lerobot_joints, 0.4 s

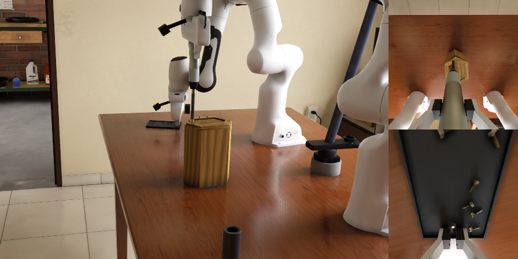R joints -69 25 22 148 -47 13 -164, 386 -608 18, 0 -1 -100, -31 -95 1, 8. L joints -38 -13 71 110 12 73 29, 486 22 414, 1 0 -100, 0 -100 0, 31. Camera 859 1435 626, -25 -92 -29, -97 25 3
{"right_j1.pos": -68.6, "right_j2.pos": 25.0, "right_j3.pos": 22.1, "right_j4.pos": 147.9, "right_j5.pos": -47.3, "right_j6.pos": 12.8, "right_j7.pos": -163.8, "right_grip.pos": 10, "left_j1.pos": -38.2, "left_j2.pos": -12.6, "left_j3.pos": 71.3, "left_j4.pos": 110.4, "left_j5.pos": 11.9, "left_j6.pos": 73.4, "left_j7.pos": 29.2, "left_grip.pos": 39}

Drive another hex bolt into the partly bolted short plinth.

{"right_j1.pos": -68.2, "right_j2.pos": 25.3, "right_j3.pos": 21.6, "right_j4.pos": 147.7, "right_j5.pos": -47.8, "right_j6.pos": 12.6, "right_j7.pos": -163.4, "right_grip.pos": 11, "left_j1.pos": -38.2, "left_j2.pos": -12.4, "left_j3.pos": 71.5, "left_j4.pos": 111.0, "left_j5.pos": 11.8, "left_j6.pos": 72.8, "left_j7.pos": 29.3, "left_grip.pos": 27}
